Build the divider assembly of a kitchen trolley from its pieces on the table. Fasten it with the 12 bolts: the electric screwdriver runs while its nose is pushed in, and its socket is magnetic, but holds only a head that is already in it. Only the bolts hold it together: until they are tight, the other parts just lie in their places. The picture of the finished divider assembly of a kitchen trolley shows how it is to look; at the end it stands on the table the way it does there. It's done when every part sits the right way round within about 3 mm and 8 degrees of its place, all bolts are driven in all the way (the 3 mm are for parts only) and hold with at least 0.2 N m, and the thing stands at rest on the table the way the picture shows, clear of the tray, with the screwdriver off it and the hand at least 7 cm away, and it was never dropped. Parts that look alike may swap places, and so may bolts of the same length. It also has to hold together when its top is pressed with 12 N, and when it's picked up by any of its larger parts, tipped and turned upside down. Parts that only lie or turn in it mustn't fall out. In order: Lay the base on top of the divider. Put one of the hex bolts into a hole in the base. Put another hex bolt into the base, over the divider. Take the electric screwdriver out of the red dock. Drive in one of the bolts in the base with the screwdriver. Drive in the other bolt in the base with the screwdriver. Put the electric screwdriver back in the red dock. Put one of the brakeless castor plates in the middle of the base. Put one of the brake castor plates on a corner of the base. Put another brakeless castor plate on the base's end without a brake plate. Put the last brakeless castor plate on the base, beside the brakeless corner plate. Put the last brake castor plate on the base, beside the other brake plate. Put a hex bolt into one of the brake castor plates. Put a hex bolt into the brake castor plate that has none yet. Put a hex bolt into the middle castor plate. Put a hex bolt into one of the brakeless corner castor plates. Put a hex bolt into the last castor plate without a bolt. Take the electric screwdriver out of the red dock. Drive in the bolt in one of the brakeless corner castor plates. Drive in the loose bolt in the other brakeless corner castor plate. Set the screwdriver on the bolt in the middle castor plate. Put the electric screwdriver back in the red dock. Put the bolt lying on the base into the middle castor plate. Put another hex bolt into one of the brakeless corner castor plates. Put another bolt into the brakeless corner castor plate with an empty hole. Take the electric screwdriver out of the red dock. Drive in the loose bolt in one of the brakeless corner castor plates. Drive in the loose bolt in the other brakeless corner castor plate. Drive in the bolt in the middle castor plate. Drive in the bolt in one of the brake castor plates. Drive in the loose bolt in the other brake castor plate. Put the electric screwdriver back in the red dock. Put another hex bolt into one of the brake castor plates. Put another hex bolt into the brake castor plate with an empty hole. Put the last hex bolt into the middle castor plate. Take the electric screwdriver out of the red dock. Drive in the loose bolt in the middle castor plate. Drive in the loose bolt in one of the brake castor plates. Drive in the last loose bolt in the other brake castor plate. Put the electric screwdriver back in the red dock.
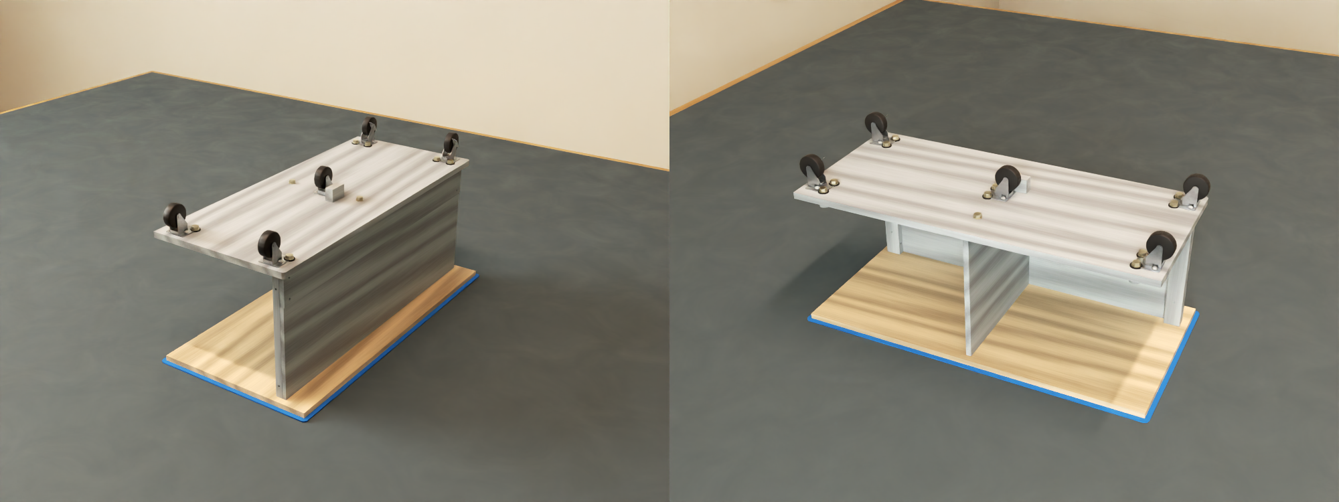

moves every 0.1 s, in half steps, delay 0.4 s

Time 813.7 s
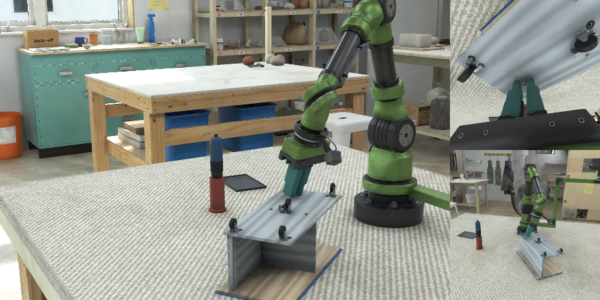C513 R536599580478594526423500436012e585502619

hold
hold
hold
hold
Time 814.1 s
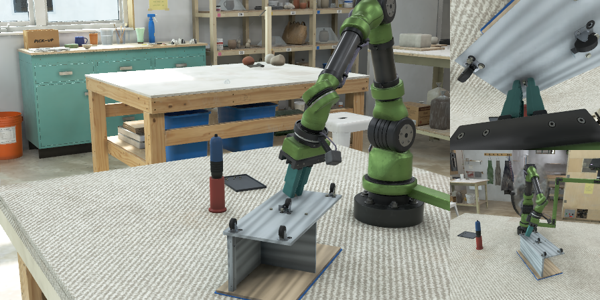C513 R536599580479594526423500436012e585502619

hold
hold
hold
hold
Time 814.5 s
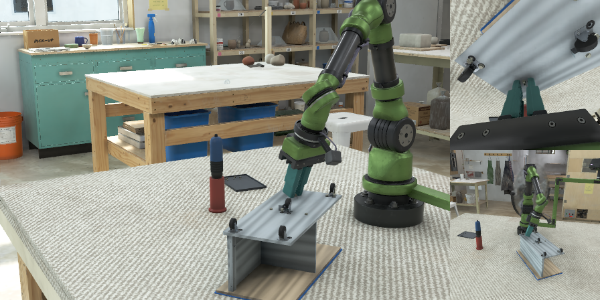C513 R536598580479594526423500436012e585502619

hold
hold
hold
hold
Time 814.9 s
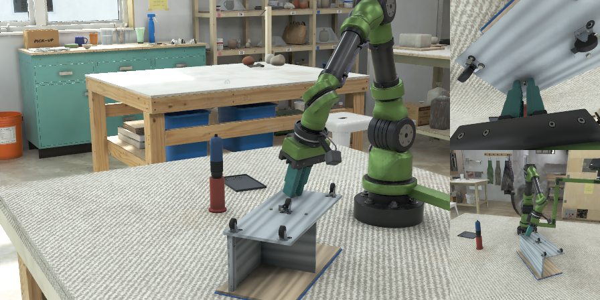C513 R536598580479594526423500436012e585502619

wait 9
R500498500506500506500
R500496500523498519500
R502494499535496529500
R501492497538494534500e480518454
R499494498539496535500
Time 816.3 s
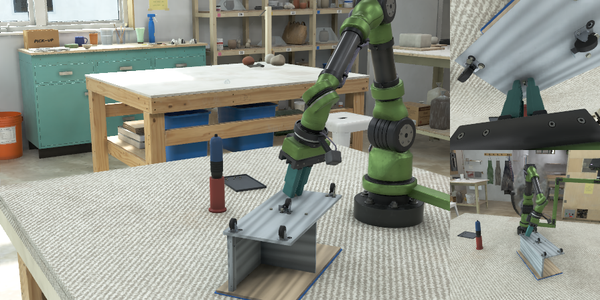C513 R535598580478594527423500436012e585502619

R499494498539496535500
R501494497537496536500
R502496496537496536500
R502498496539498535500
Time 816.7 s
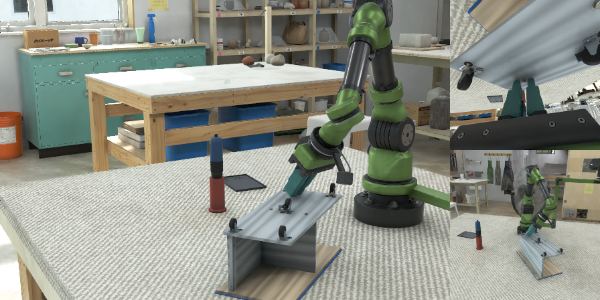C513 R536597580458577548425500434012e583504611

R502500499539500535500
R502502499531500531500
R502502499516500516500
R500502500
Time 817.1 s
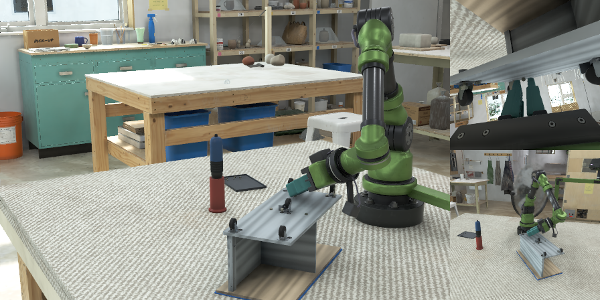C513 R536596579440546565427500432012e581511596

hold
hold
hold
hold
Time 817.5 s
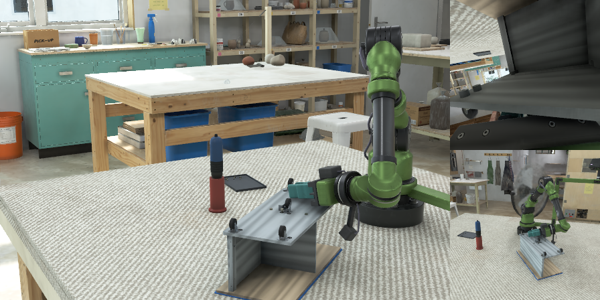C513 R536596579434522572426499432012e582520583

R500500500500500500488
hold
hold
hold
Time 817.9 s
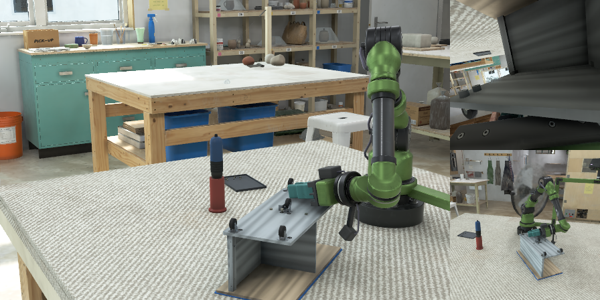C513 R536596579434522572426500432012e582520583

hold
hold
hold
hold
hold
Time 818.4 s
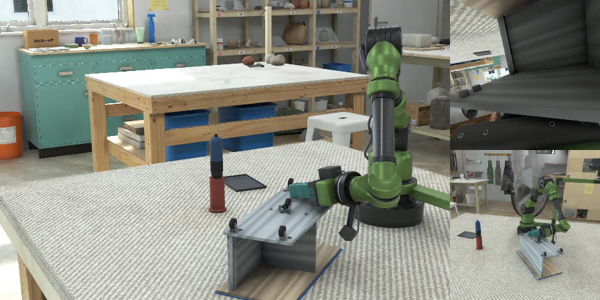C513 R536596579434522572426500432006e582520583

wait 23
R500498500
R500494500
R500490500
R500484500499500498500
R500472500497496490500
R499462503495490480500
R500450504495484466500
R503442505492480454500
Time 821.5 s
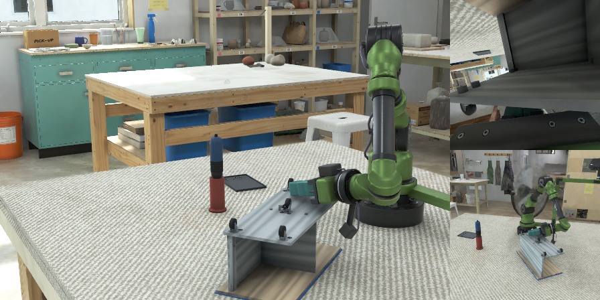C513 R536595579434523572427500432006e583520584

R508450509492476445500
R512464514494474441500
R511480515496472440500
R505490513494472441500
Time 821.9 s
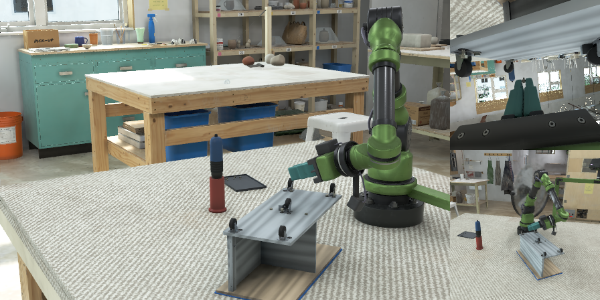C513 R536585580434539564434511425006e585511595

R497492511490470446500
R486490508483470450500
R477490504477472456500
R471492502474474459500
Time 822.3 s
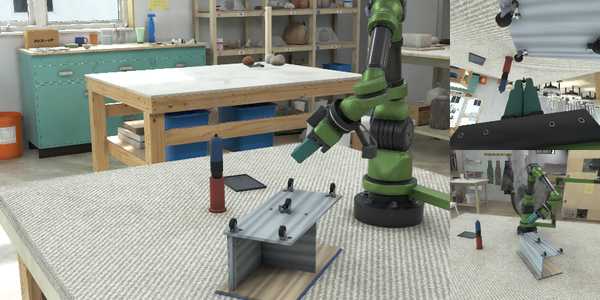C513 R538578583447570548461530413006e592501617

R471506505473474460500
R473520509472476463500
R479538512477478467500
R489552513481480471500
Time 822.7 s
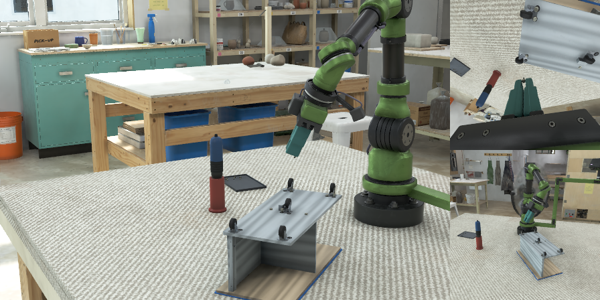C513 R535576584468591526492525404006e597499627

R498554513487484477500
R501548511492486482500
R503538510497490486500
R504526507500494491500
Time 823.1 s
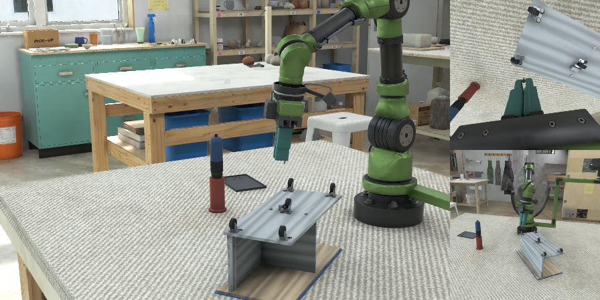C513 R529582586491600504513505401006e595499628

R502514503
hold
hold
hold
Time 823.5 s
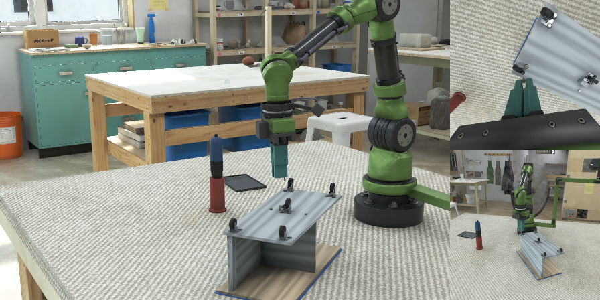C513 R530592588504600498522497403006e588501625

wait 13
R500502500
R500510500499500498500
R500516500
R500514500
R500510500
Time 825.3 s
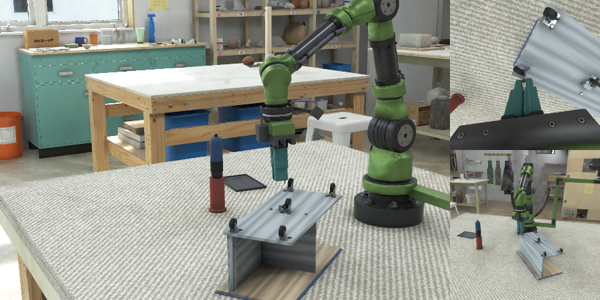C513 R530593589505600498523497403006e587501624

R500508500
R500506500
hold
R500502500
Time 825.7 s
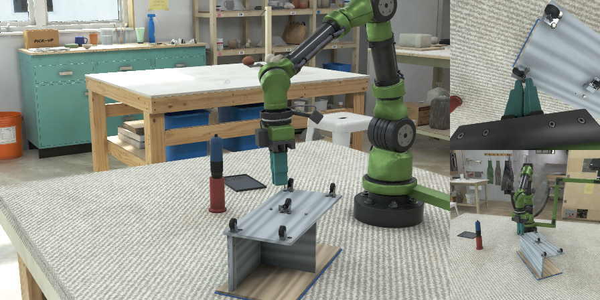C513 R530596589505600498523497403006e586501624

R502502499
R502504499
hold
R500502500
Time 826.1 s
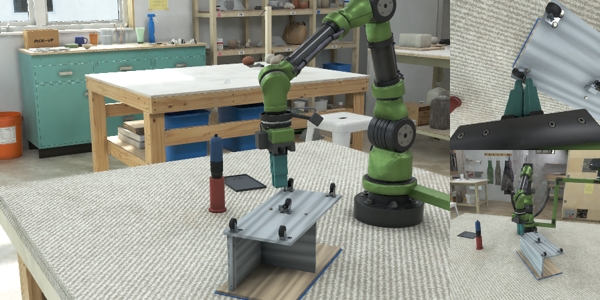C513 R530597589505600498523497403006e586501623

R500502500
R500502500
R500502500
hold
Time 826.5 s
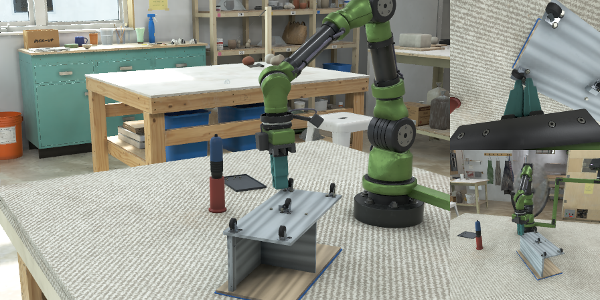C513 R530597588506600498523497403006e585501623

hold
hold
hold
R498500501
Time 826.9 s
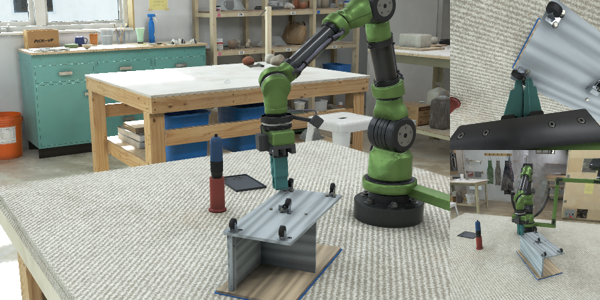C513 R530598588505600498523497403006e585501623

hold
R497502499
R497504499
R500504500
R500504500
hold
R500504500
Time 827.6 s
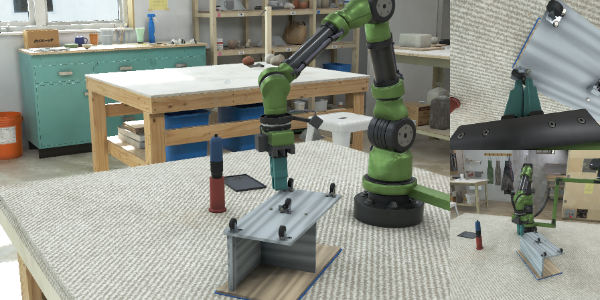C513 R530598589506600498523497403006e585501623

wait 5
R502502499
R503502498
R504502500
R502502503
hold
R498502504
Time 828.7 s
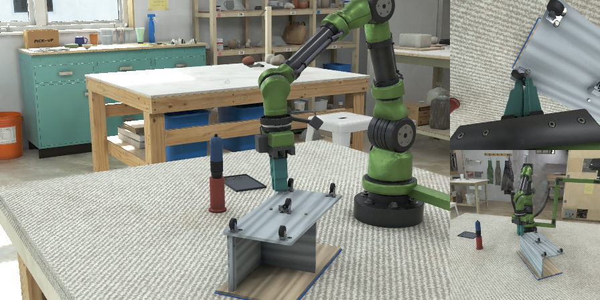C513 R530599588505600498523497403006e585501623

R498504501
R496504498
R500504496
hold
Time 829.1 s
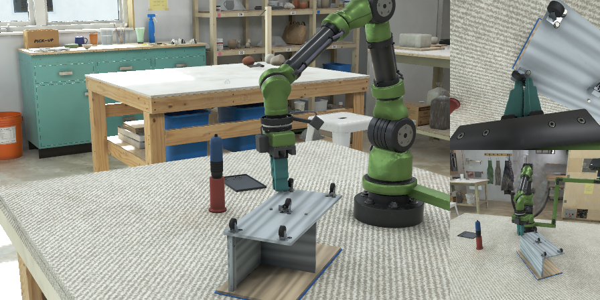C513 R530599589505600498523496403006e585501623

R503504498
R504504500
R504504502
hold
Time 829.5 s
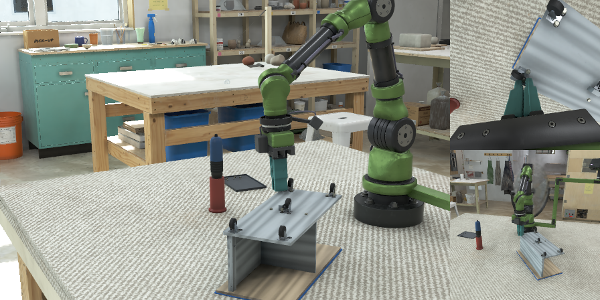C513 R530599588506600498523497403006e585502623

R499504503
R498504501
hold
hold
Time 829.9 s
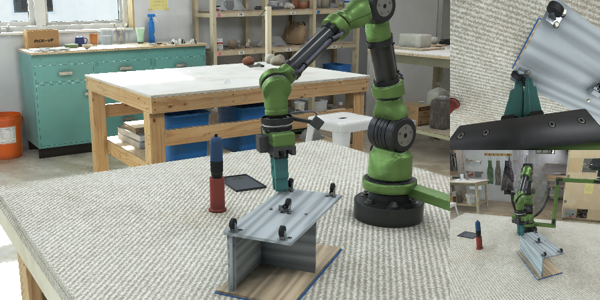C513 R530599589505600498523496403006e585501623

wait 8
R500502500500500500514
R500502500500500500506
hold
hold
R500500500
R500494500
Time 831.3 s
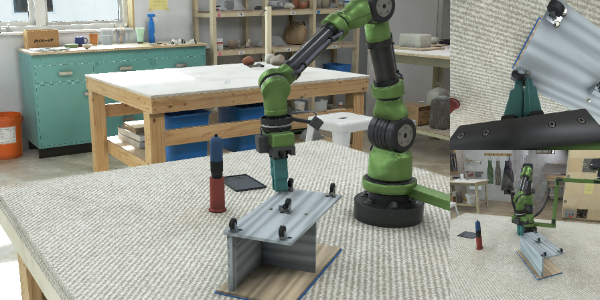C513 R530599589506600498523496403006e585501623

R500490500
R498486501
R500482500
R499476498
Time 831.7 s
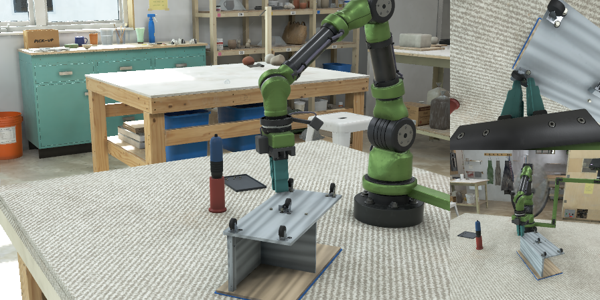C513 R530599589506600498523496403012e585501623

R499472498
R500482500
hold
hold
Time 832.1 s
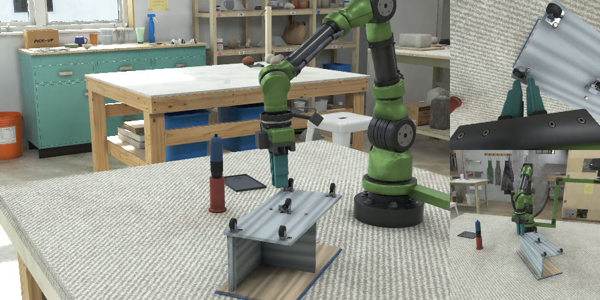C513 R530596589505600498523496403012e586501624

R500500500
hold
hold
hold
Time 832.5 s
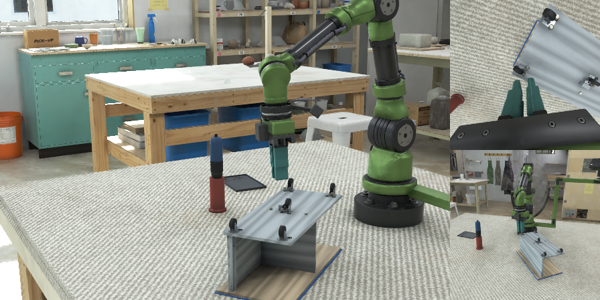C513 R530592589506600498523496403012e587501625

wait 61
R500498500
R497490502502492503500
R491478505504482507500
R489466518509470511500
R485462534515460514540
R478468554525450511540
R473478570534444508540
R470492581541444504540
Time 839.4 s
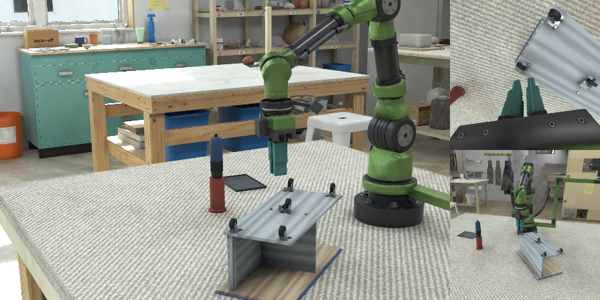C513 R529589590502600500532500405012e589500625

R469504582544446500500
R466510577545448495500
R462512570547450494500
R458516559547450489500
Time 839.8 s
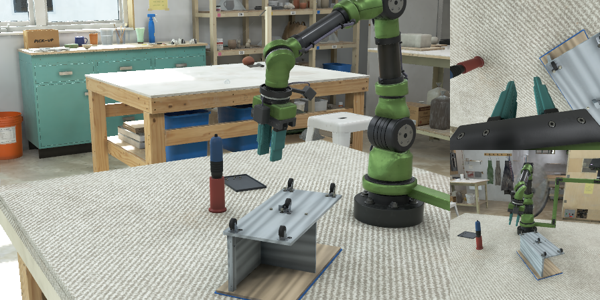C513 R524583603490598520565521427039e592500628

R455522551547450485500
R453528547547452482500
R452534546548454479500
R454540545547462478500
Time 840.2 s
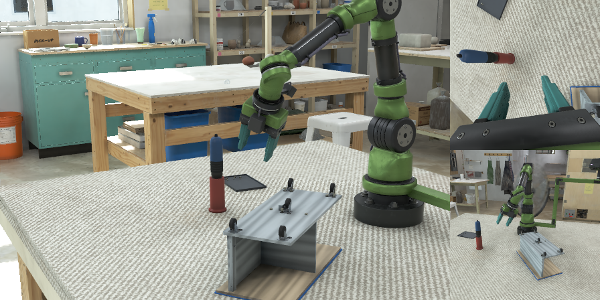C513 R516585619481587546588536469057e589500626

R457542545543468478500
R467540542535476480500
R475534537528484484500
R481526527519490489500
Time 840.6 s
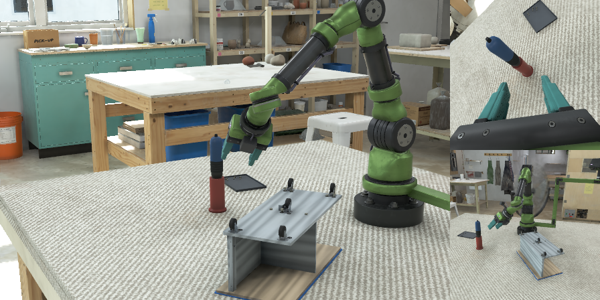C513 R506592630473570567596524514057e579504619

R488518519512492493500
R494510510507496496500
hold
hold
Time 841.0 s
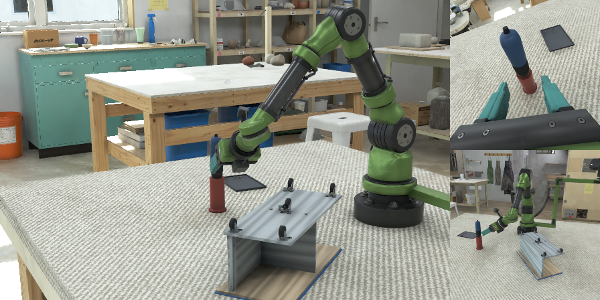C513 R499600639470555578594504533057e567510612

hold
R500500500
hold
hold
hold
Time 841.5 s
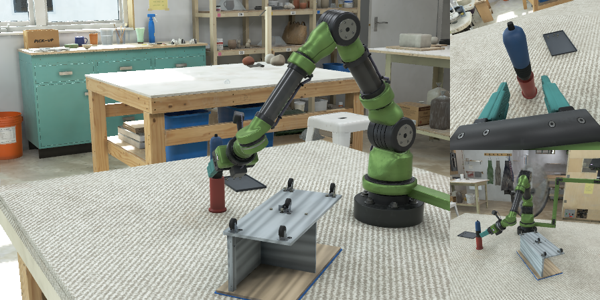C513 R498602641470553579593500536057e564512611

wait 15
R499500503
R495500515
R490498527
R488498535
R486500536
R487500530
R491500524
R494500517
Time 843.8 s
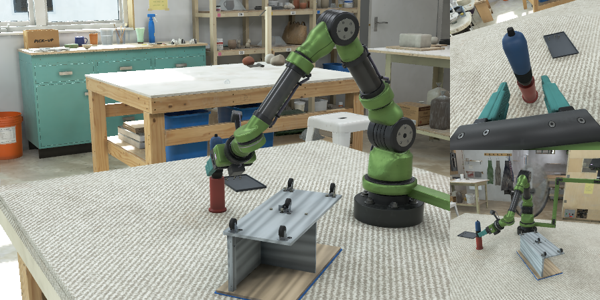C513 R496601645470553579593500536057e563512612

R495500512
hold
hold
R500500500500500500460
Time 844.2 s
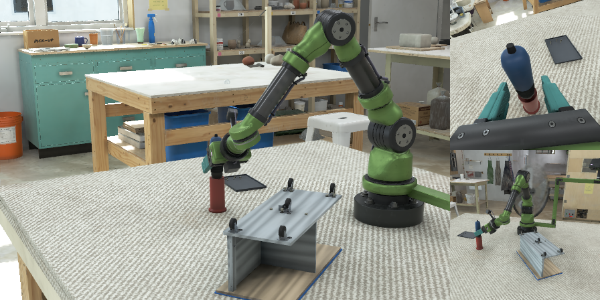C513 R494602651470553579593500535057e562513614

R500500500500500500460
R500500500500500500460
hold
R500500500500500500460
R500500500500500500468
hold
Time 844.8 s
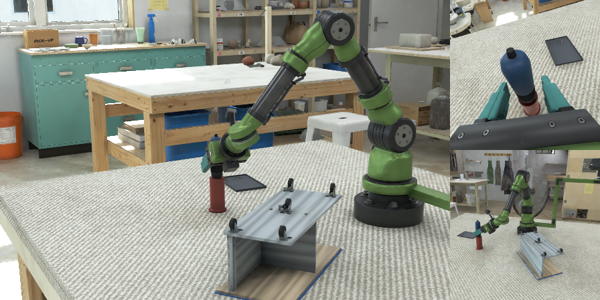C513 R493602652470553579593500535057e561513614

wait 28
R500494500
R500486500
R500470500
R500454500
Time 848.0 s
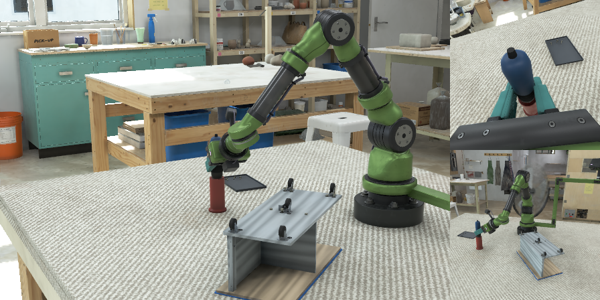C513 R493602652470553579593500536032e561513614

R500438500
R500426500
R500420500
R498420501
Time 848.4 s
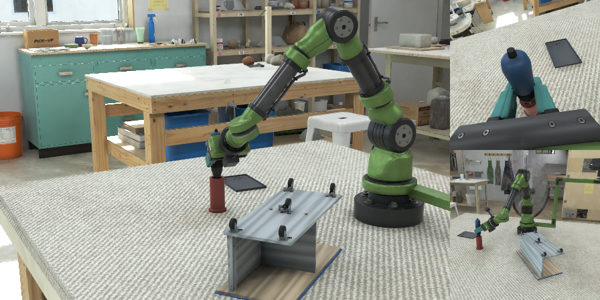C513 R493597652470553579593500536032e563511615

R500432493501496502500
R504444484499488503500
R514446464497480502500
R523442443497474502500
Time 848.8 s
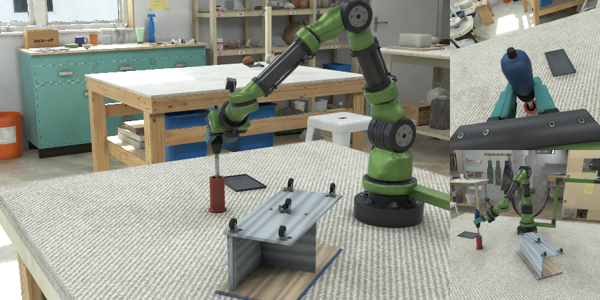C513 R493581652470553579593500536032e572506619

R530448423497472502500
R537460412494472501500
R543470406496470500500
R548478406496472500500
